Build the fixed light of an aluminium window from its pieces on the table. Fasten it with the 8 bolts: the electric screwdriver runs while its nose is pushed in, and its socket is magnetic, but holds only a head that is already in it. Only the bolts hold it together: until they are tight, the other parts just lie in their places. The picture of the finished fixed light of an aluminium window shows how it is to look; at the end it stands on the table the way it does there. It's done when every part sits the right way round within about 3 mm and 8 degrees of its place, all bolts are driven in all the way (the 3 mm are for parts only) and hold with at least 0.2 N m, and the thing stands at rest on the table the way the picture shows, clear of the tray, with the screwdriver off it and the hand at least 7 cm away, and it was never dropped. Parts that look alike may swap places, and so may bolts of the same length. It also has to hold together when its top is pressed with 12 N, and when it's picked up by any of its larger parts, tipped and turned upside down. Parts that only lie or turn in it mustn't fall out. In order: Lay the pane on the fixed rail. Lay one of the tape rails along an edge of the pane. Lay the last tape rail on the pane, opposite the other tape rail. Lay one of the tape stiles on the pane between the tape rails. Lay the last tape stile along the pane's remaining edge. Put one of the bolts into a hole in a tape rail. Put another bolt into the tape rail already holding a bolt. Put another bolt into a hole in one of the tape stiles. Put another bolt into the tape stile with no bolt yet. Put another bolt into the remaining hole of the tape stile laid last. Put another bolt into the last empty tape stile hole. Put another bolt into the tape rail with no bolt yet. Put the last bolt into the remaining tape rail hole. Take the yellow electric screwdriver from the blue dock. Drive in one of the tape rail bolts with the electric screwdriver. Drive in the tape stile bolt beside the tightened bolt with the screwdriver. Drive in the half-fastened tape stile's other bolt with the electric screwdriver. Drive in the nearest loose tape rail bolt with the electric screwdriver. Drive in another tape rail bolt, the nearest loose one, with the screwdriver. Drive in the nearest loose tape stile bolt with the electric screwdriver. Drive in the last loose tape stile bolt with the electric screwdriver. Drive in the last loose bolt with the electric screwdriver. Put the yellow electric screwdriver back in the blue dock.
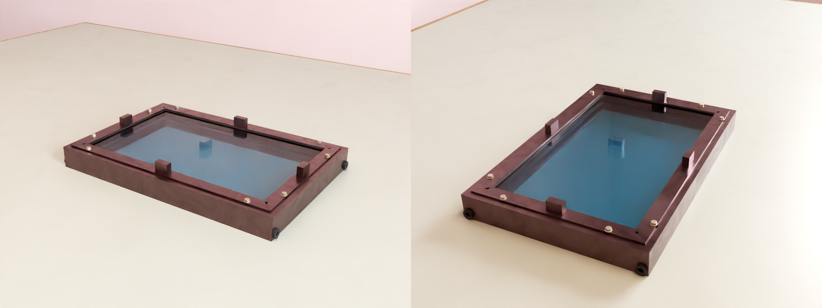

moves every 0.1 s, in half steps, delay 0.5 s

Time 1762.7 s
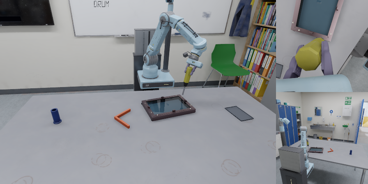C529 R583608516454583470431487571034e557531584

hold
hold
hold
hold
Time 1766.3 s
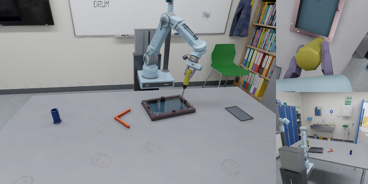C529 R580612516458585468430492571034e553529586

R498498501
hold
hold
hold
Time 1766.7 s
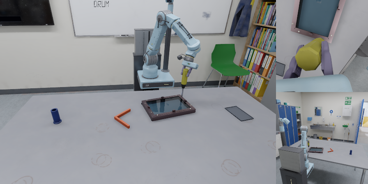C529 R576612518465587466430500571034e549526589

hold
hold
hold
hold
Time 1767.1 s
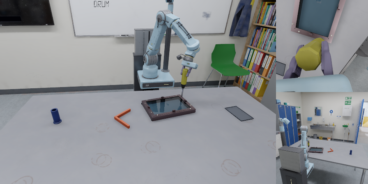C529 R576612517465587466430500571034e549526589

hold
R500498500500500500500
hold
hold
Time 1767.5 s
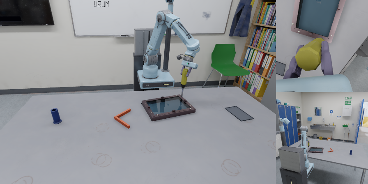C529 R576612517466588466430500571034e549526589

hold
hold
hold
hold
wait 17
